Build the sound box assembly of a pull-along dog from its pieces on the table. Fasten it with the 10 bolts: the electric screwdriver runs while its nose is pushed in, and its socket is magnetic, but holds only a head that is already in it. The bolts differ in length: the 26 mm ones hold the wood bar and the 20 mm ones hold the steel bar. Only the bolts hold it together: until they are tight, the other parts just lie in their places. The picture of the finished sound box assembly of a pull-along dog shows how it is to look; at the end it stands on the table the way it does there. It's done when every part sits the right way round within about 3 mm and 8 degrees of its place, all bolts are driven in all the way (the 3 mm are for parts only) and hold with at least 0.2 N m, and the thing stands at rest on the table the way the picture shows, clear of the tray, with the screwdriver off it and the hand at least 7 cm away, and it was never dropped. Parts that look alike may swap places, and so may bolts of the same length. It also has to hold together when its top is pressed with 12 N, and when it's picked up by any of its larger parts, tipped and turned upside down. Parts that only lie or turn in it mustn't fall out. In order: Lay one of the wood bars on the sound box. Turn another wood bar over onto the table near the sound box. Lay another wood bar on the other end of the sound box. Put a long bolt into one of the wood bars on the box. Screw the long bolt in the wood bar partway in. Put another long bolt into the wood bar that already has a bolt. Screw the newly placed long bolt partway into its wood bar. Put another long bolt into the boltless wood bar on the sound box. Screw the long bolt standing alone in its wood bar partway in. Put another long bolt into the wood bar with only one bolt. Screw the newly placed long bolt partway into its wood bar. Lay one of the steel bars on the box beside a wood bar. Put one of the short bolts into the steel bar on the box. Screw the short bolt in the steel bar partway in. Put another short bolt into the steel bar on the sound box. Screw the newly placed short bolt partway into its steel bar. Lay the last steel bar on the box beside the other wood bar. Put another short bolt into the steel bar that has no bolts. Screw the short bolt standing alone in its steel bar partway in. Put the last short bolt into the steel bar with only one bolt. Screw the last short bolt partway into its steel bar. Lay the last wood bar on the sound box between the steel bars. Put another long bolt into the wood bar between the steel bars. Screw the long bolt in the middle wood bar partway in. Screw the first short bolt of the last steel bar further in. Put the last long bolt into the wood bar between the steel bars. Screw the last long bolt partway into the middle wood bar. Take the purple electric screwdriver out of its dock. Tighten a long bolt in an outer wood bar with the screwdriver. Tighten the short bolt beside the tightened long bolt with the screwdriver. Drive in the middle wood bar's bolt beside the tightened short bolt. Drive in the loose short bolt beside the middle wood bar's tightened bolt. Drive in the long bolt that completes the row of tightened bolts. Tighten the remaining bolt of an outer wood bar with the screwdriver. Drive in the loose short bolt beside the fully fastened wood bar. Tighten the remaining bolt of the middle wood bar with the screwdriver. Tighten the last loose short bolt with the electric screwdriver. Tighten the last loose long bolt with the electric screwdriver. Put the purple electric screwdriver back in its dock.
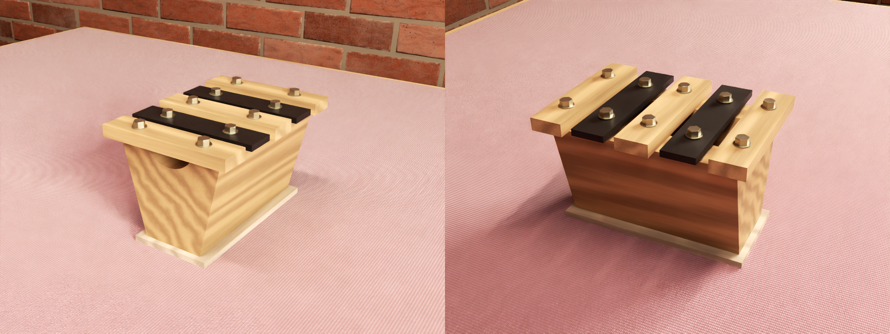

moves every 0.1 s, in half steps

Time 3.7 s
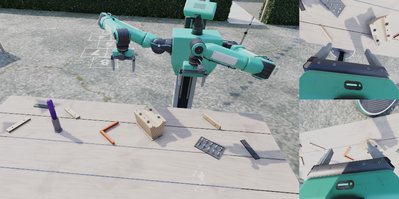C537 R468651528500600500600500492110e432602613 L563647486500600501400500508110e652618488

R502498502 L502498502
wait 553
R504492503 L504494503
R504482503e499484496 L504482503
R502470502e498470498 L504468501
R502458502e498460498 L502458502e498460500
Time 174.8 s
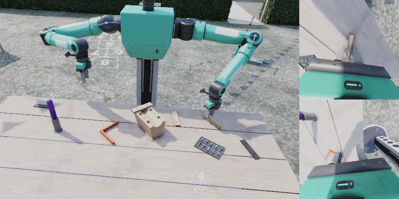C537 R410665520500600500507500600045e342622583 L607716502500600501583500556028e661606555

L500516502
L500514502
L502514502
L502514502
L502510502
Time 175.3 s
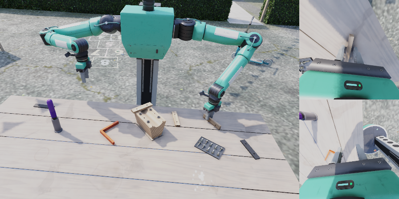C537 R410665520500600500507500600045e342622583 L607720502500600501583500556028e660608552

L500504502
hold
hold
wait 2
L500498502500500502472
hold
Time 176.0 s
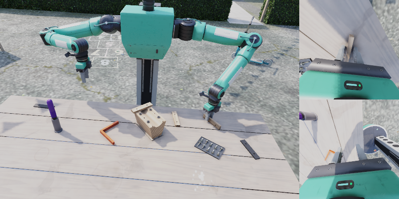C537 R410665520500600500507500600045e342622583 L607721502499600501583500556028e660608552

hold
hold
hold
hold
hold
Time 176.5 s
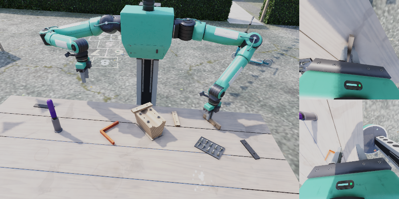C537 R410665520500600500507500600045e342622583 L607721502499600501583500556012e660608552

hold
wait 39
R507498497500498498500 L500490502
R520498492501492496500 L496476501502502502500
R538494483502484492500 L486460497503506507500
R556492472500478488500 L474450495506508511500
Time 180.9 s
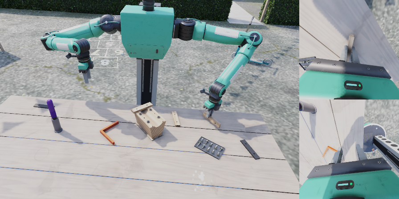C537 R416665517505600501499499600045e344628578 L605715502496600503584502554012e661607554

R570490463501474484500e532552421 L452444493507510518500
R579490460501470482500e529526412 L431446487508512520500
R586488457499468482500e535524411 L416448480510512522500e487492453
R588488456500466480500e541520412 L411448475512514525500
R590488456498466479505 L411446475509514526500
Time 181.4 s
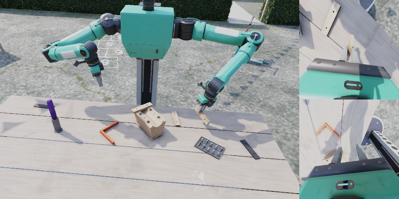C537 R439662505520598506470501595045e354638554 L585701496477596513588515544012e659604547

R590490456498468479500 L410446481507512526500
R590488458496468477500 L409446485507514528500
R588484458496466477500 L412448483508514530500
R583482459494468478500 L412448481508514530500
R581482459492468478500 L412448481507514530500e472500446
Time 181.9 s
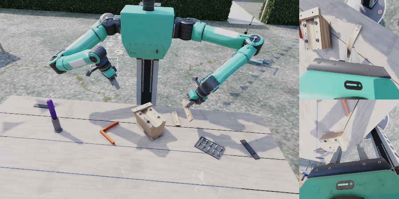C537 R463658493537592511443513581050e370646534 L561687491455586524587536534012e653605534

R583480459492470476500e560516444 L412448481505512529500
R587482460492470476500 L408448482505512529500
R587484460490470476500 L409450485506512532500
R583492459488470475500 L415452486506512532500
R584488455488472475500 L416450484504510531500
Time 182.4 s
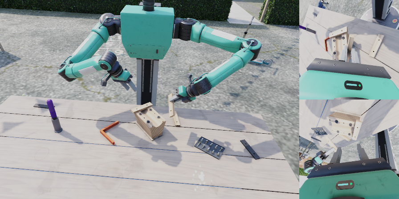C537 R486655481552583518427533560050e388650520 L537673485436569535577558527012e645606521

R584484457488474475500 L414450483502510531500
R578488464488476477500 L418452484503510529500
R568498472490480480500 L427456486503508525500
R556510482492486486500 L443464489502506521500
R545520497493492493500 L458474494501504515500
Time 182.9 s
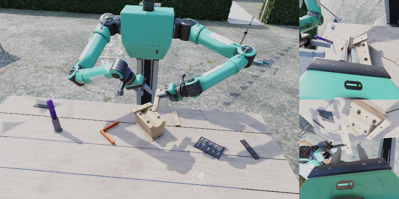C537 R505655473562575522424549543050e404653512 L519662481425552542564573523012e635612510

R536524505 L474484499500502508500
R525524509498500498500 L487492502
R515516509 L498498502500500502500
hold
hold
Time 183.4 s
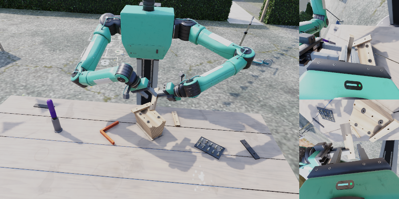C537 R511659474563575522425551542050e408656513 L516661481424549543562575523012e633614509

hold
R498498502
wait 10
R500500502500500500494
R503506505
R509512506502500500493
R511514506
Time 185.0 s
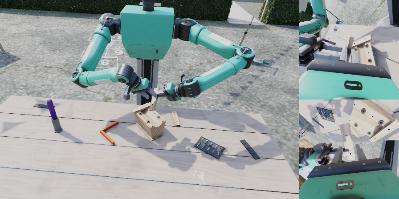C537 R512661474563575522425551542042e409656513 L516661481424549543562575523012e633614509

R509514506
R507512505
R505508507
R505506505
R506506503e512508500
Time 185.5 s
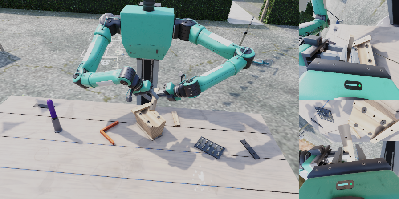C537 R514664475562575523425550542042e410658513 L516661481424549543562575523012e633614509

R504504503
hold
hold
hold
R499498504500500502460
R500498502500500502460
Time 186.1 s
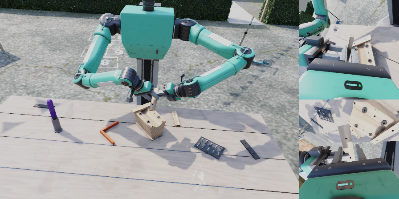C537 R515665475562575523424550542037e411659513 L516661481424549543562575523012e633614509

R500496502500500500463
hold
hold
hold
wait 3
L498498502500500500516
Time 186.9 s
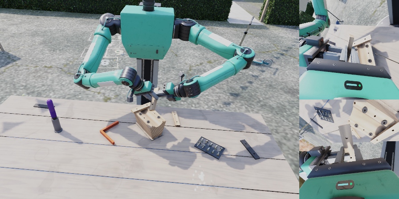C537 R515665475562575523424550542029e411658513 L516661481424549543562575523012e633614509

hold
hold
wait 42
L502496500
L509492498
R496496501 L516486493
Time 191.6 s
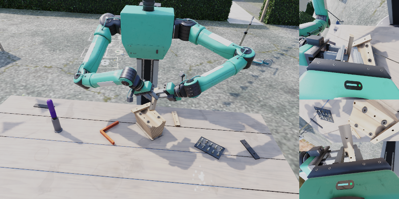C537 R515665475562575523424550542029e411658513 L517661480424549543562575523028e634614509

R493494503 L522482490
R491494502500506498500 L529476485
R494498501503516494500 L538470481
R498500502506530491500 L542476484493502497500
R497500504508542489500 L540494493483508493500
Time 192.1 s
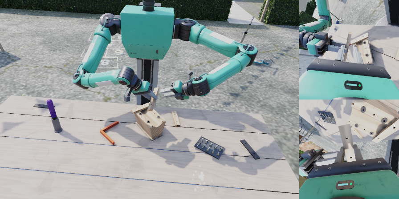C537 R514664475567572516432551552029e408661516 L527655476425550542562575521028e638611513

R495502503509554483500 L548508505472518488500
R495504503512564478500 L566512509460526484500e521472520
R496506501515566474500 L584514508451532480500
R496504501516566470500e496566585 L595516506444540475500
R494504501517564467500 L601520505444544471500
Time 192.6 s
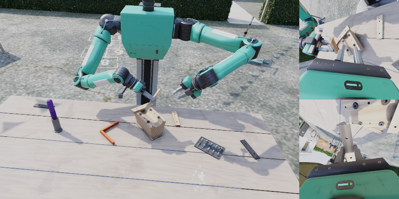C537 R513666475580557482483551584029e402675535 L546659477445576534573564476028e645604521

R494504501517562463500 L603520504447548469500
R493506503518560459500 L607518504451552466500
R493504503517556454500 L607512506456554465500
R493502503516552450500e594574638 L601510505462552464500
R491500504514548448500e642568660 L587510501468546467500e518488534
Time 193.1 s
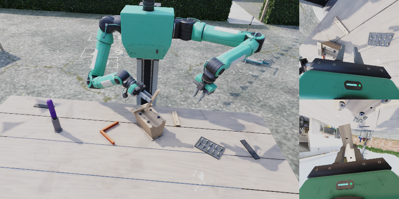C537 R511667475578531446546529584029e415695566 L575663477482598512561521423028e653600533

R489502506514546450500e672546663 L568508497477538473500
R489504506513540456500e670516645 L547504497484528479500
R491504502509530465500e644494607 L526502501490516486500
R492502500505522474500 L508500502
R496500501503512484500e554490535
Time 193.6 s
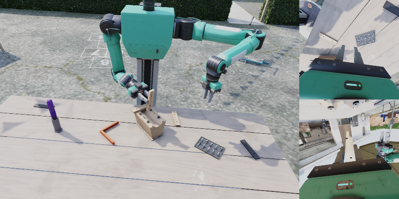C537 R509668476565510424576498565029e453699600 L587665477500600501544501410028e655599538

R498500502502504492500
hold
R500498502500500500500
hold
hold
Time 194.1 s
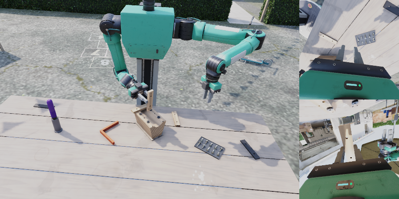C537 R509668476563509423577495563029e456699602 L586665477500600501544501410028e655599538

hold
hold
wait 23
R500500500499500504500
R502504498501496515500
R507510493503492529500
